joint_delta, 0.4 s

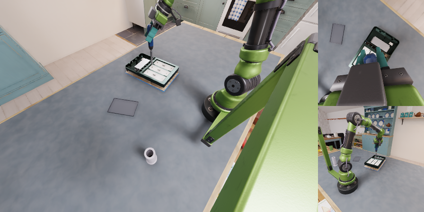R joints 21 15 14 97 14 62 -92, 476 27 240, 36 42 -83, 78 -63 3, 31. Camera 27 448 533, 36 -41 -84, -75 -67 0

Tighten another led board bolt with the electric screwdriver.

R527516493477493533457469
